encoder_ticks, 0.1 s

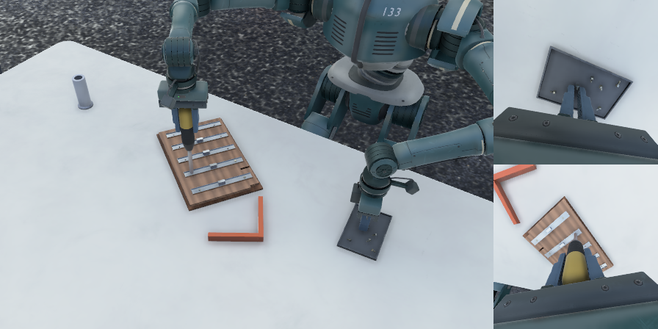R joints 96 41 -92 76 -86 93 5, 550 -262 936, 0 1 -100, 50 -86 -1, 33. L joints 84 43 -104 99 -97 73 162, 461 199 775, 1 0 -100, 96 27 1, 8. Torso joints 326. Base. Camera 1266 364 1692, -62 -39 -68, -54 84 1
3144,2517,999,2917,1072,3104,2102,33,3009,2541,862,3171,943,2878,3896,8,326,0,0,2048

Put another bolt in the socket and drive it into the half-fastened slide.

3138,2516,995,2914,1069,3099,2101,0,3008,2538,863,3167,943,2877,3895,9,325,0,0,2048
